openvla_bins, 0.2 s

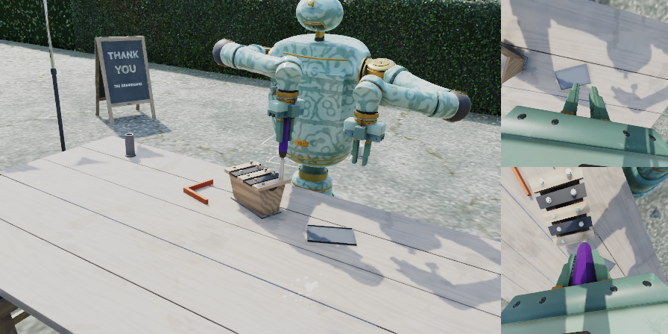R 107 -94 1376, -4 93 38, 80 -19 56, 28. L 328 -20 1295, -4 93 38, 85 23 -48, 20. Base. Camera 692, 4 -93 -38

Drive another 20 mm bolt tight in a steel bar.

127 118 126 128 128 128 0 128 128 128 128 128 128 47 128 128 128
